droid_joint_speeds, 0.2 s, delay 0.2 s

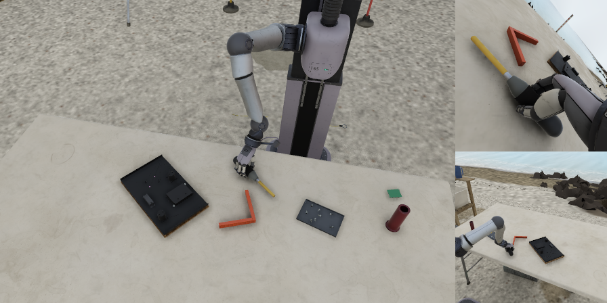R joints 117 31 15 109 35 40 -34, 507 -219 13, 6 10 -99, 86 -52 0, 24, tips 15 20 105, 17 58 105, 3 55 105, -11 54 102. Torso joints 743. Base. Camera 1356 -99 1125, -64 -15 -76, -21 98 -1

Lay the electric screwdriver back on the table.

[0.00, 0.00, 0.00, 0.00, 0.00, 0.00, 0.00, 0.61, 0.000, -0.007, -0.001, 0.000, 0.009, 0.001, 0.000, 0.013, 0.000, 0.000, 0.008, 0.000, 0.000, 0.000, 0.000, 0.00]
